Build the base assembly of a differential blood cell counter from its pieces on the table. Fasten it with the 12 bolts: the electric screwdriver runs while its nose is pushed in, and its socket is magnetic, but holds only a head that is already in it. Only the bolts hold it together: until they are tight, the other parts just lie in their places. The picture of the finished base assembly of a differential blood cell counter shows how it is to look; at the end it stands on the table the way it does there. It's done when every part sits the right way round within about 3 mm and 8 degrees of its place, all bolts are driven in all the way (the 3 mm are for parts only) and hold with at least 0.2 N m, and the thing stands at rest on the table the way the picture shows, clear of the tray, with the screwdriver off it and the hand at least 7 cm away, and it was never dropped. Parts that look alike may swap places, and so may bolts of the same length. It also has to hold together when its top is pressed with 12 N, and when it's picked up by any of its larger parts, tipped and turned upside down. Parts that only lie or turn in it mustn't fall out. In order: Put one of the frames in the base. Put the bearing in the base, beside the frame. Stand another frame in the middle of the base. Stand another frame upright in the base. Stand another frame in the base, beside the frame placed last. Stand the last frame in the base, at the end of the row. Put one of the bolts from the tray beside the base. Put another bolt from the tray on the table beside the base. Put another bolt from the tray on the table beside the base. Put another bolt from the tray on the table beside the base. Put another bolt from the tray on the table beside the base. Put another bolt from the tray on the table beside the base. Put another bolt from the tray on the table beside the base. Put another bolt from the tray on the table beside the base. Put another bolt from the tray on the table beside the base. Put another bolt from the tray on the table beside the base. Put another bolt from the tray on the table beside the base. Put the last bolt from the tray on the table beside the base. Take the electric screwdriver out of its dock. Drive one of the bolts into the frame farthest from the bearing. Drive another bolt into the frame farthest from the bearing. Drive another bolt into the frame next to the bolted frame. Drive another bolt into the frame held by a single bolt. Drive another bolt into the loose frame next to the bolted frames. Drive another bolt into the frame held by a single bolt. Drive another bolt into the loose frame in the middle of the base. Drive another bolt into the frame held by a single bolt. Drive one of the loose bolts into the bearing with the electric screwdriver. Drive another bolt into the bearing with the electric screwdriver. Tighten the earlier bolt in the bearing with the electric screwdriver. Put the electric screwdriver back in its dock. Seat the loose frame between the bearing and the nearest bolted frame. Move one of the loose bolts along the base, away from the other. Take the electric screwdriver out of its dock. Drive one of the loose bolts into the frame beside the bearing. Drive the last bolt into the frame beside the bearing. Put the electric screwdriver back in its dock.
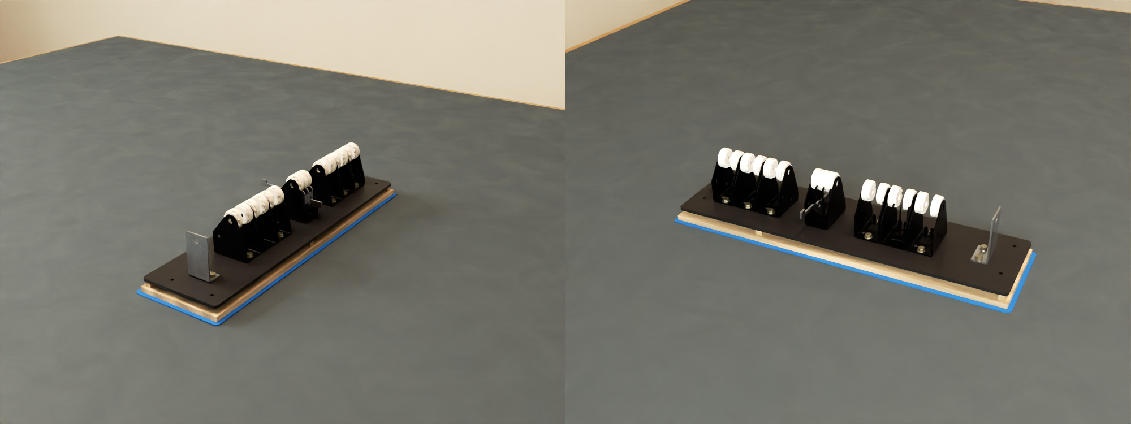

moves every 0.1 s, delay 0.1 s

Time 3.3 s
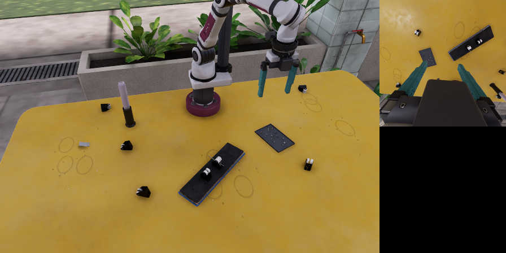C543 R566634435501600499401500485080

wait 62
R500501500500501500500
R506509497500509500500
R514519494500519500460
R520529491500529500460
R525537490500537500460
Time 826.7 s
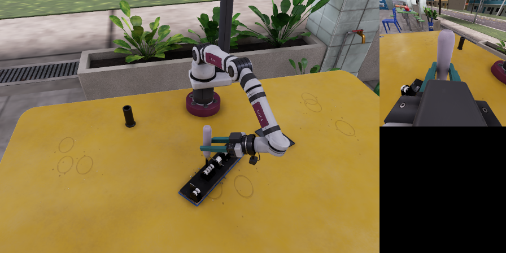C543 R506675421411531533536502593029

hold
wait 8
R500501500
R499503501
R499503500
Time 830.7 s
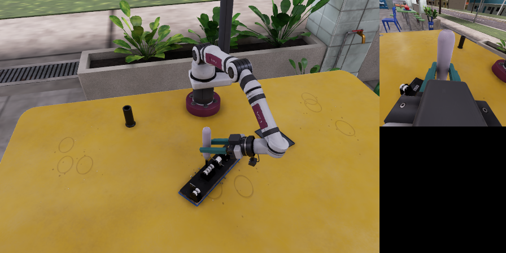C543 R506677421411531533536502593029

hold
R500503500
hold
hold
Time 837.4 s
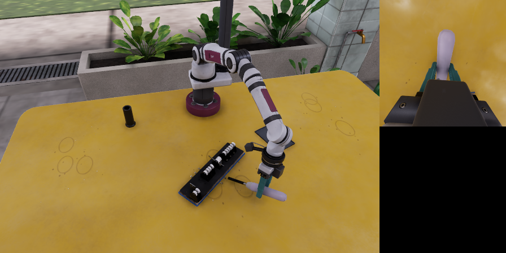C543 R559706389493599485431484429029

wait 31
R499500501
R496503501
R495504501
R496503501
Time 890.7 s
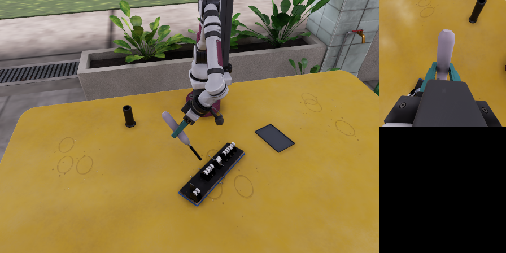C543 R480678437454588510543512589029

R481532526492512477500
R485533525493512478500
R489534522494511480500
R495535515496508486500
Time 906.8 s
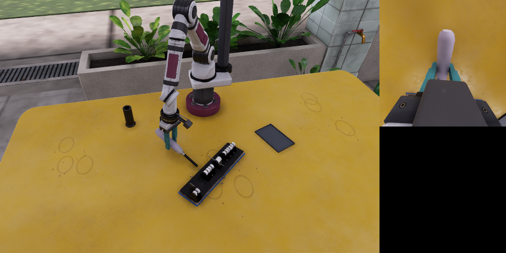C543 R476707449495600502564502577029

hold
hold
hold
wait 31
R500499500501501499500
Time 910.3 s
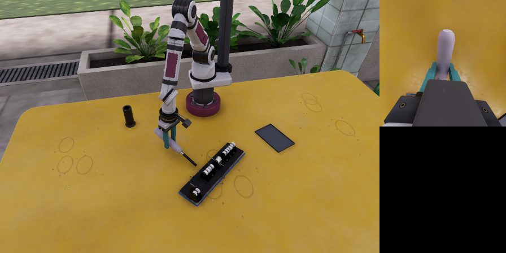C543 R475706449495600502564501577029

R502499499504502496500
R503498498506503495500
R502499499504502497500
R501499499501501499500
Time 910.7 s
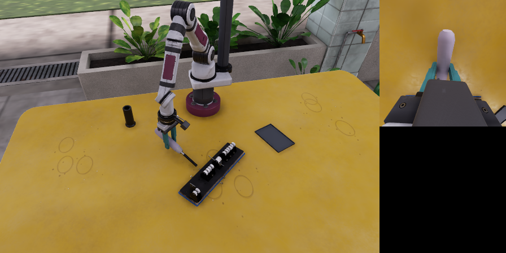C543 R476706449500600509567494574029

hold
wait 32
R500500500
R501502499
R502504498
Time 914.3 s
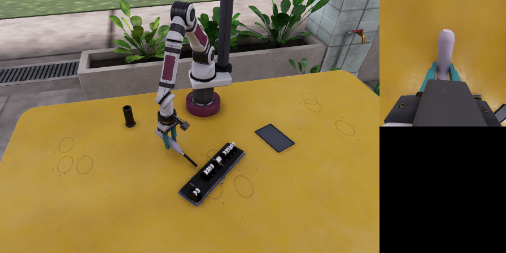C543 R476706449500600509567493574029

R503503498
R502501498
R502500498
R502500498
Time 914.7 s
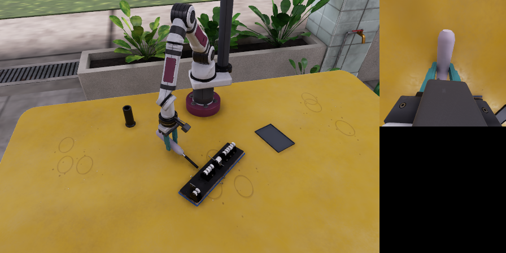C543 R477708448500600509567493574029

hold
hold
R501499500
R502499499
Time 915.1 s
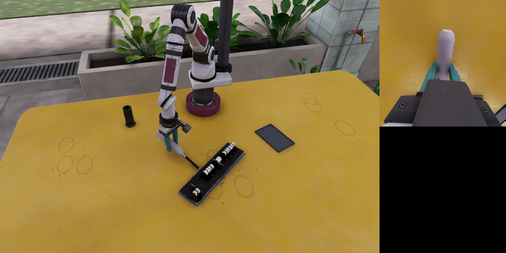C543 R478708447501600509567493574029

hold
R501499499
R501500499
hold
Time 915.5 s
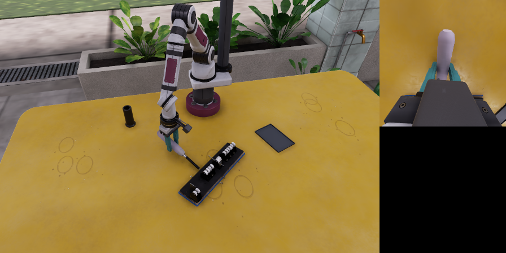C543 R479708447500600509567493574029

R500499500
R499498501
R496497502
R494496504
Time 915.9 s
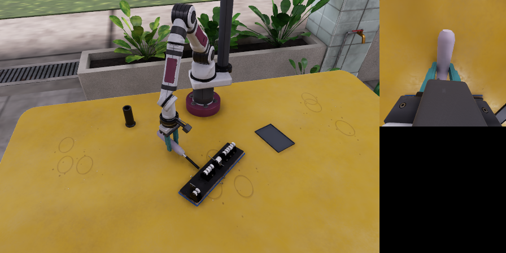C543 R478708447500600509567493574029

R493496505
R493496505
R496498503
hold
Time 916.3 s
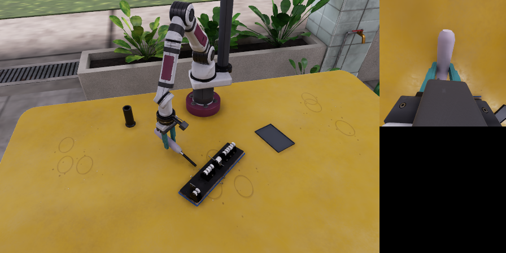C543 R475706449501600509567493574029

R500499501
hold
hold
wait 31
R500499500502501498500
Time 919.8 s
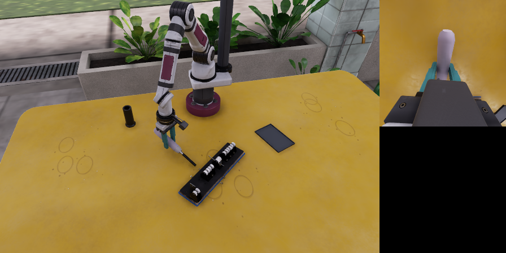C543 R475706450500600509567493574029

R501499500505502495500
R502500500508504493500
R503500500510505492500
R503499500510504492500
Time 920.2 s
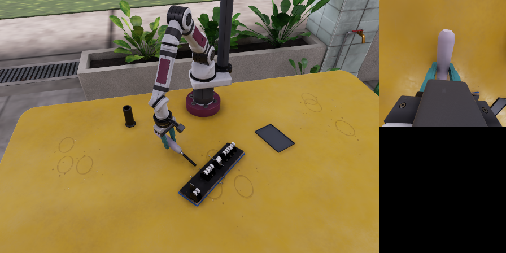C543 R476706450511597520569478569029

R503498500507503494500
R501499500504502497500
R500500500502501499500
hold
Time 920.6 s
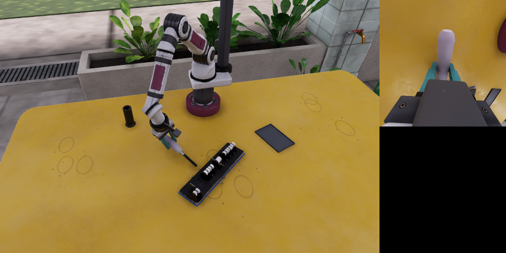C543 R477706450517595527570469565029

hold
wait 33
R501502499
R502504498
R502504498
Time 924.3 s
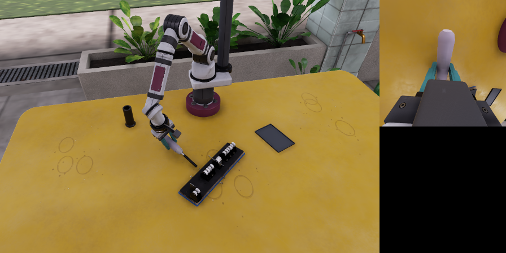C543 R477707450517595527570469564029

R501502499
hold
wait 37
R501500499
R502499498
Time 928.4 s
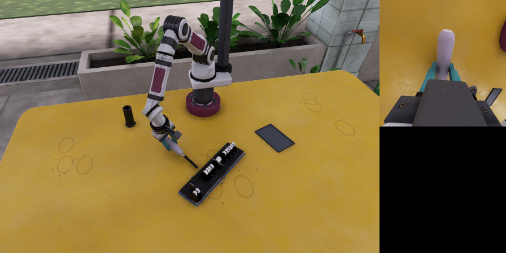C543 R478708449518595526570469565029

R502498498
R501499498
R501499498
R502500499
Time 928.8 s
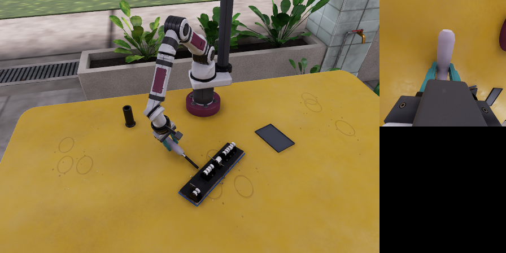C543 R479708448517595527570469564029

hold
R501500499
hold
R501500499
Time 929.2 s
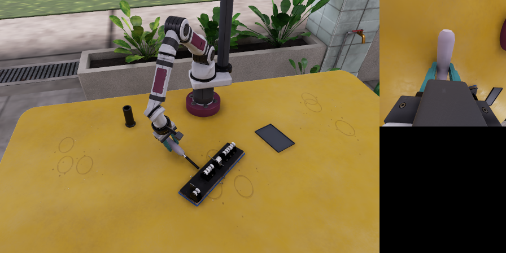C543 R479708448518595527570469565029

hold
R501500499
R501499499
R500498500
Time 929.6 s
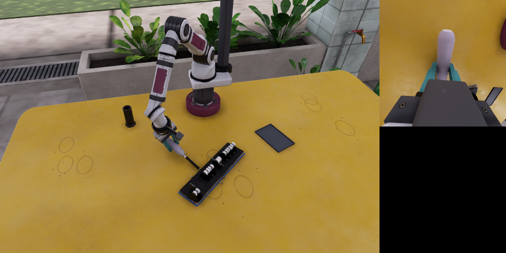C543 R479708448517595527570469565029

R498497502
R496497504
R494497505
R493497506
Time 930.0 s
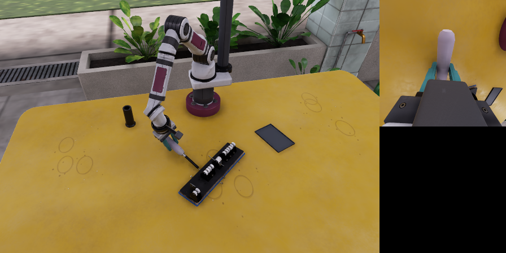C543 R478707449517595527570469564029

R494498505
hold
hold
hold
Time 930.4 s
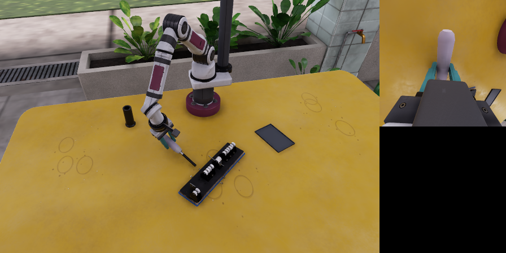C543 R476706451517595527570469564029

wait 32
R499499499498499501500
R497500497494496503500
R496501495490492505500
R495501493487489508500
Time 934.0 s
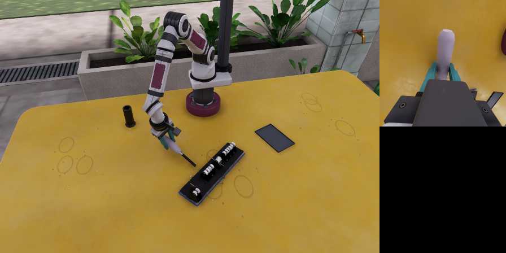C543 R475707450513597522568475569029

R494500490485488510500
R495499489485487511500
R496497490487488510500
R497496492490491508500
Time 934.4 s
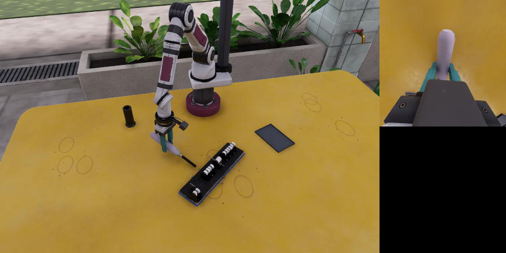C543 R473707445496600501555502583029

R498496494493494506500
hold
R500500500
R500499500
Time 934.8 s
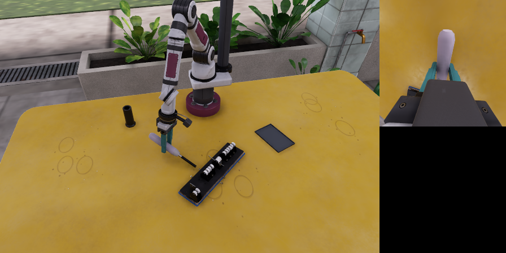C543 R472706443489599492549513586029

hold
hold
R500500500500499500500
hold
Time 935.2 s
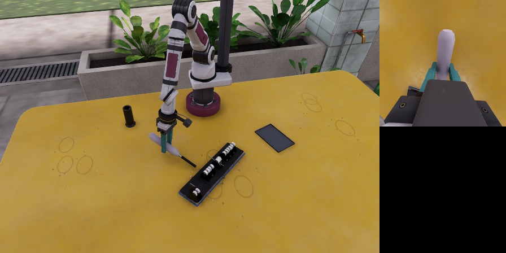C543 R472706443489599492549513587029

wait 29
R501500500
R503502499
R505503498
R505502497
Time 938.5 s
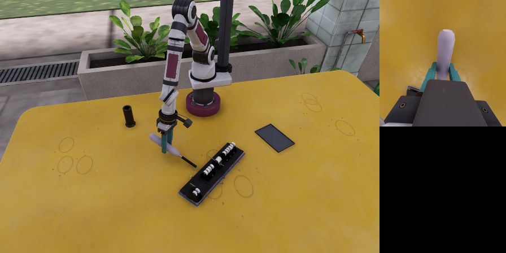C543 R472707443489599492548512587029

R504501498
R502500499
R501499499
R501499499
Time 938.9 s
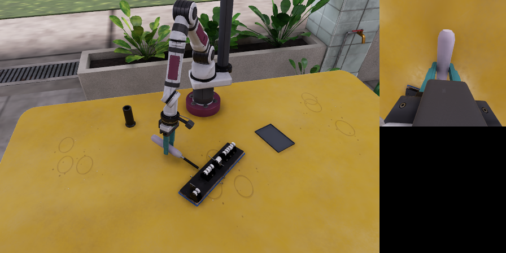C543 R474708442489599492548513587029

hold
R501500500
R501500499
R501500499
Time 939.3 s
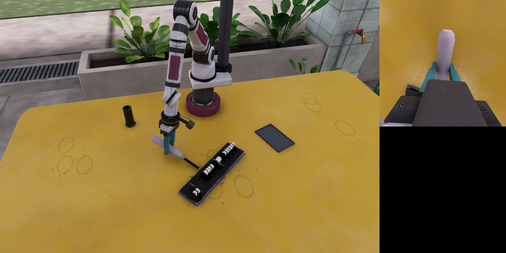C543 R475708442489599492548512587029

R501499500
R502499500
hold
R500499500
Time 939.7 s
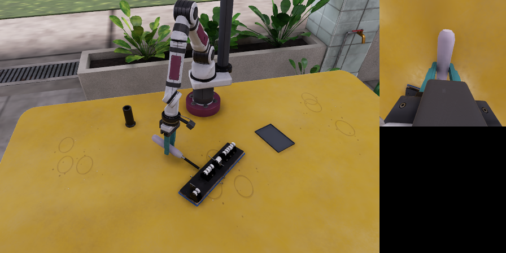C543 R475708442489599492548513587029

R498498500
R495497502
R493497504
R492496505
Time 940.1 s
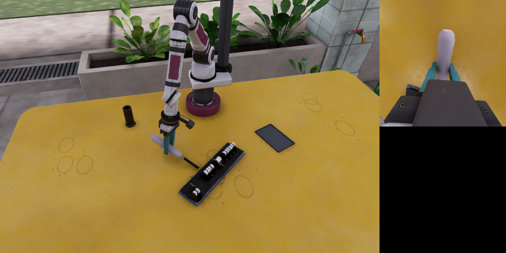C543 R474707442489599492548512587029

R493496504
R496498503
hold
hold
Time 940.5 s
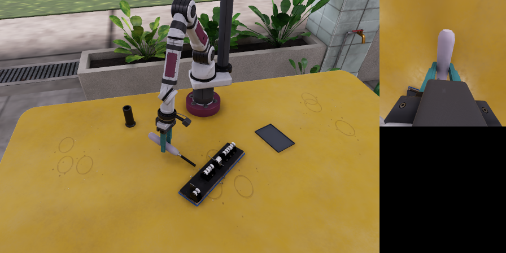C543 R471706444489599492548512587029

hold
hold
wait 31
R500499500503501498500
R500500500507503495500
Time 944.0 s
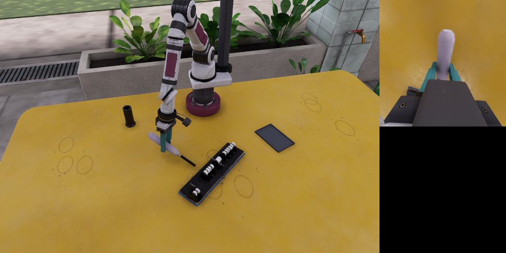C543 R471706444490599494549510587029

R501501500511505492500
R501502500514506490500
R501501501516505490500
R501500501517505490500
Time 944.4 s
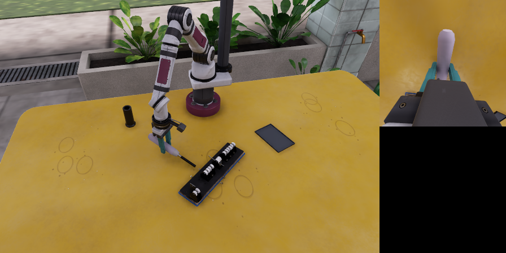C543 R472707444502599511554489583029

R502498500517506491500
R502498500517506491500
R502498500516505492500
R502499501516505493500
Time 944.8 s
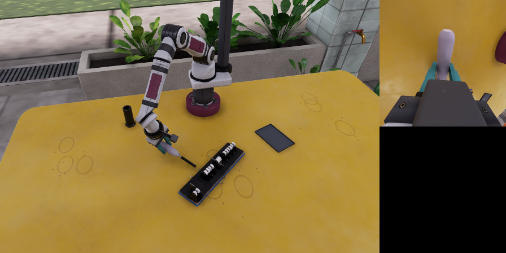C543 R473706444518592536557461572029

R501498500514504494500
R501498500511503495500
R501499500507503497500
hold
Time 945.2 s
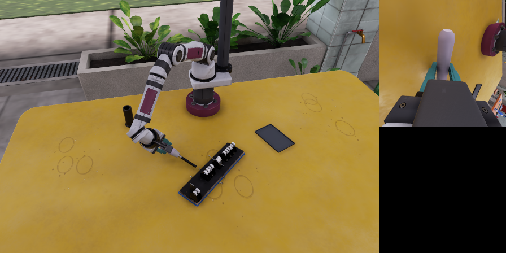C543 R474705445528581551557443560029

R500499500500500499500
hold
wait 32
R500500500
R501503500
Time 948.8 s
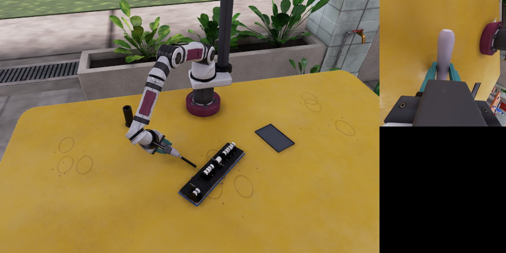C543 R474705445529581552556442559029

R501504500
R501503499
R501502499
hold
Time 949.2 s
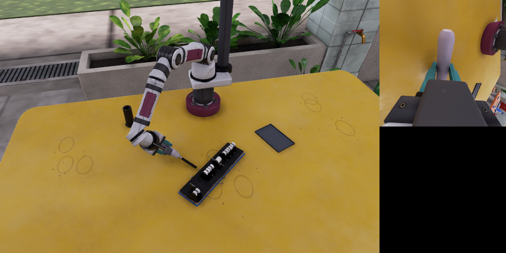C543 R474707445529580552556442559029

R500501500
hold
hold
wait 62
R502500499
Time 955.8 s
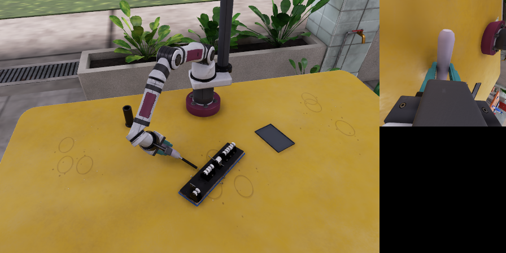C543 R474707444530581551556442559029

R504501498
hold
R501500500
R501500500
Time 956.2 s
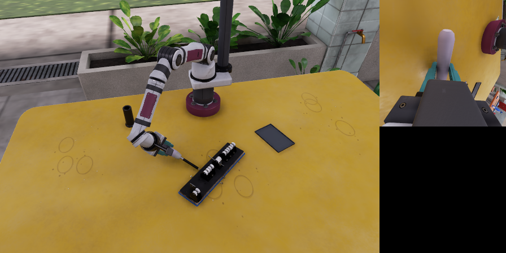C543 R475707444530581551555442559029

R502500499
R502500499
R501499499
R501500499
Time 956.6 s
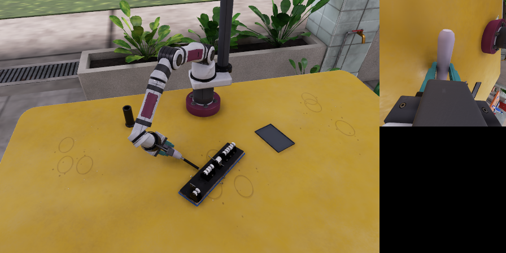C543 R476707444529581551556442559029

R502500499
hold
hold
R499499500501500501500
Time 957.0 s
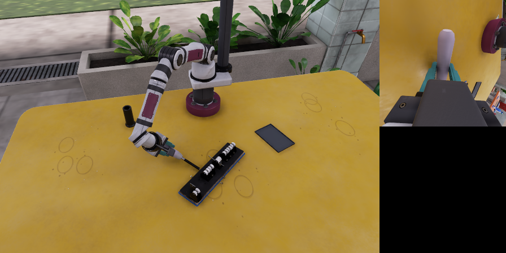C543 R476707443529581551556442559029

R497498501
R495498502
R493497504
R492497505
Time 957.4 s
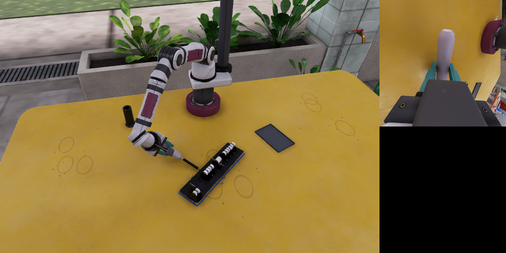C543 R475706444529580552556442559029

R493498504
R496498502
hold
hold
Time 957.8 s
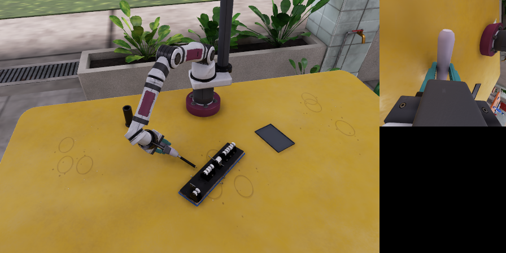C543 R473706445529580552556442559029

hold
hold
hold
hold
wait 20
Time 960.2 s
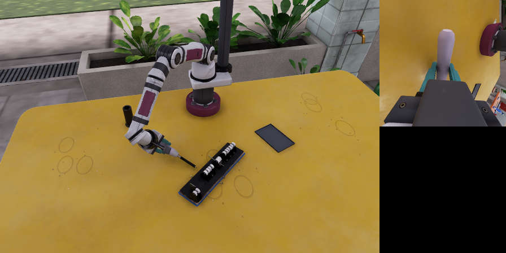C543 R473706445529580552556442559029

hold
hold
hold
hold
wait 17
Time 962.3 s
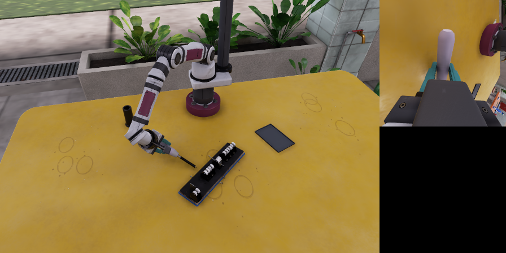C543 R473706445529580552556442559029

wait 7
R500495500
R500489499
R499484499
R499482500
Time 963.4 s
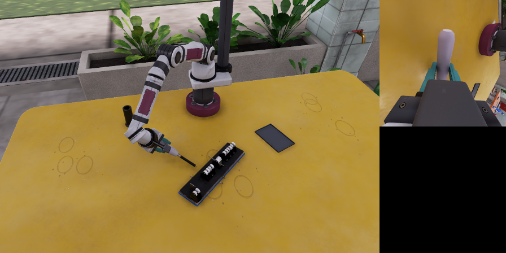C543 R473703445529581552556442559029

R499480495498497504500
R498478487495493510500
R499477479493488515500
R501477474491485518500
